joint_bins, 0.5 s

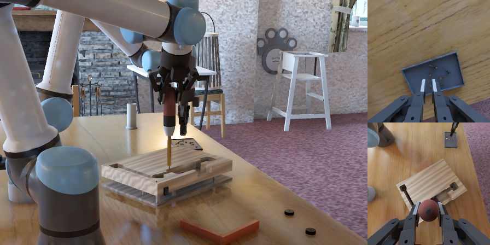R joints 17 -16 121 116 64 -67, 372 -73 274, 4 47 -88, 100 -7 1, 33. L joints -11 14 119 132 89 143, 565 379 67, -3 -2 -100, 44 90 -3, 11. Camera -56 -1439 525, 32 92 -22, 95 -32 2

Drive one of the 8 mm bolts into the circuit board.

128 128 128 128 128 128 68 128 137 134 144 130 133 33
